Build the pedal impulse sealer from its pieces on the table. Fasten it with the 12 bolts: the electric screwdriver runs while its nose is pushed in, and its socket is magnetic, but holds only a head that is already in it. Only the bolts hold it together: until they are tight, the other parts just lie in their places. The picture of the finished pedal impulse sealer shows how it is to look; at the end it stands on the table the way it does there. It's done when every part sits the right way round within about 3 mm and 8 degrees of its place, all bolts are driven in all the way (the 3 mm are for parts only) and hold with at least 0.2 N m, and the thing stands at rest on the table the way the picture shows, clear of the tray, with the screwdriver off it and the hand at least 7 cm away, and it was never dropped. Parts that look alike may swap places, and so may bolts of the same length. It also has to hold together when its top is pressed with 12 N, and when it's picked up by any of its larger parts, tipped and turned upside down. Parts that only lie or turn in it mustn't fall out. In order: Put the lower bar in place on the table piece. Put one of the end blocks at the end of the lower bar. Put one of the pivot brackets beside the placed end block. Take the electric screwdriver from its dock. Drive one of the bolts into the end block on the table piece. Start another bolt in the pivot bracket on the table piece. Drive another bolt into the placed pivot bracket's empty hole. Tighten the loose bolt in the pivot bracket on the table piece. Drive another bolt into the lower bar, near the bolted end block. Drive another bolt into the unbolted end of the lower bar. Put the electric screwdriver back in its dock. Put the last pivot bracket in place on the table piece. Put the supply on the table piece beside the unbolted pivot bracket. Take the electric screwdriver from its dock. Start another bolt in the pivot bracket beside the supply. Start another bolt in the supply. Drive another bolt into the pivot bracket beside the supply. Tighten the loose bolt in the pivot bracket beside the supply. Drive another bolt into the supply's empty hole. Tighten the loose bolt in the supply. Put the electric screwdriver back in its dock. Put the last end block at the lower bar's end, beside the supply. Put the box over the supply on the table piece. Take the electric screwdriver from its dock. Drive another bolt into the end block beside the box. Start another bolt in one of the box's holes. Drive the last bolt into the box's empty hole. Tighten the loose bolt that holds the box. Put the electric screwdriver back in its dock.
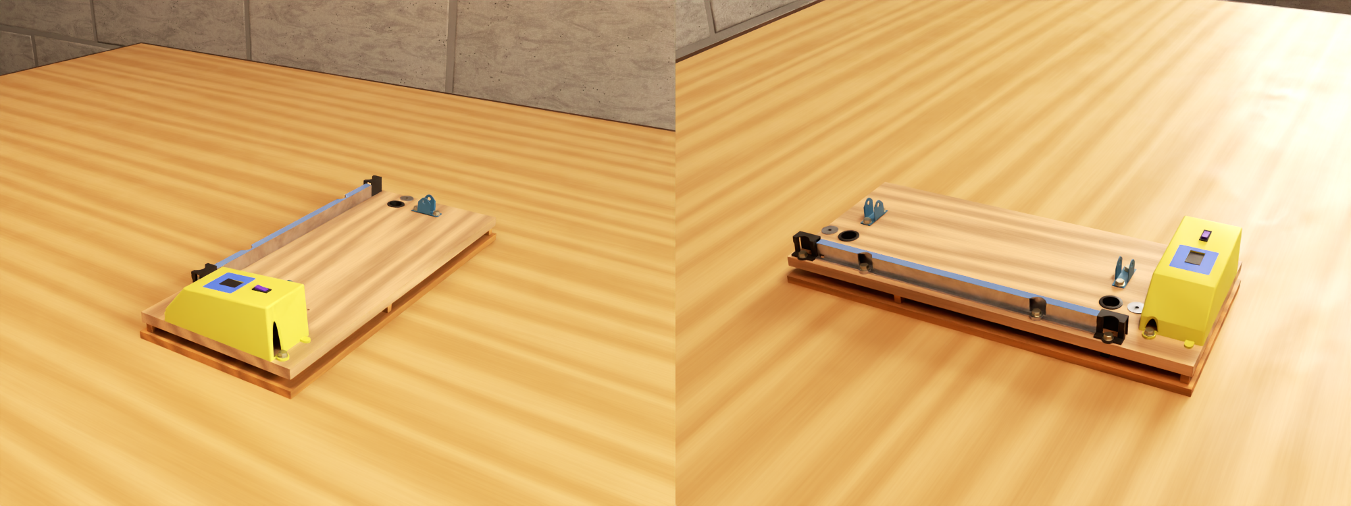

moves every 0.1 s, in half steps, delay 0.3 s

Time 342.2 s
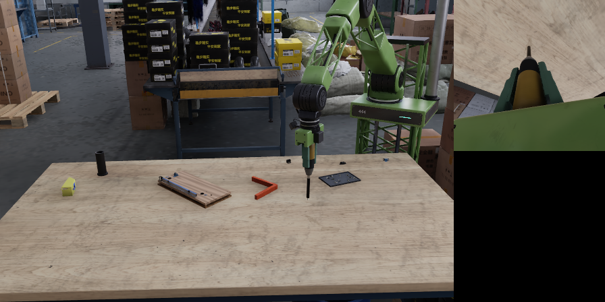C521 R554662622501600498569500572034e600530701

B538462430
B536466435
B533472443
B529479453
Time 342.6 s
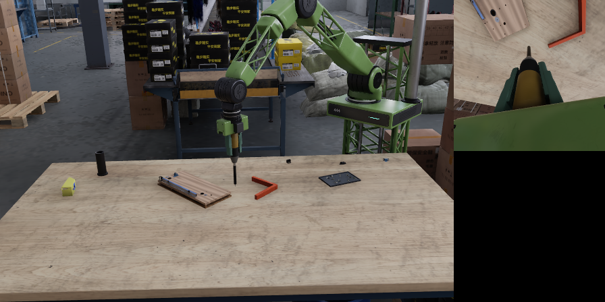C521 R488662658501600498583500555034e551530725

B522485465
B513491479
hold
hold
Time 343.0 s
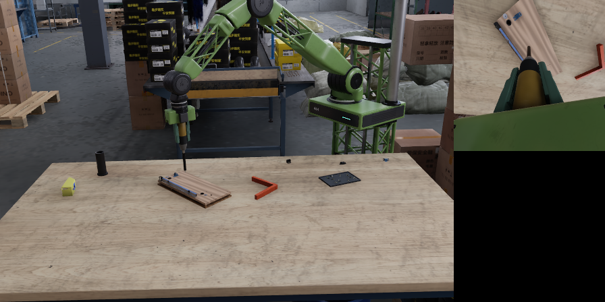C521 R445663691501600498591500541034e521530744

hold
hold
hold
hold
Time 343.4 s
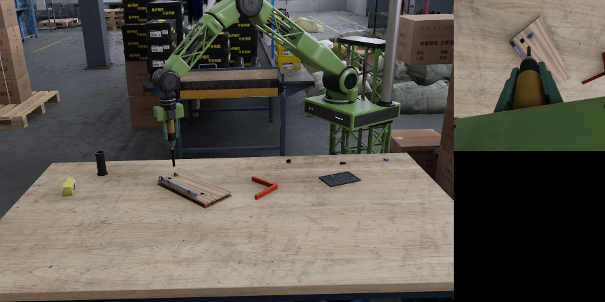C521 R441662696501600498592500539034e519530746

hold
hold
hold
hold
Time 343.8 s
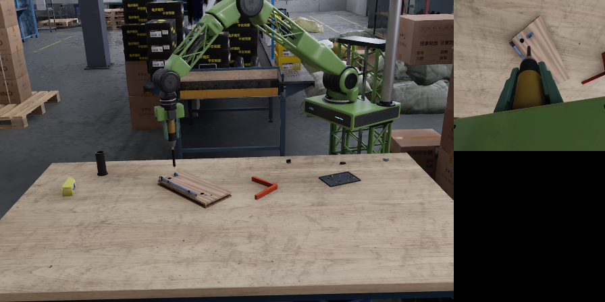C521 R440662696501600498592500539034e519530746

hold
R500500500
R499510502
R496522502
R495526504
R498524503
R499514502
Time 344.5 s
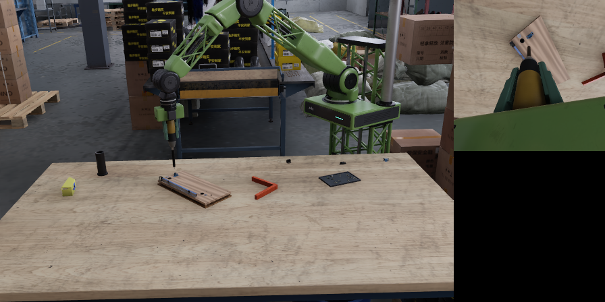C521 R440665697501600498592500539034e518531746

hold
hold
hold
hold
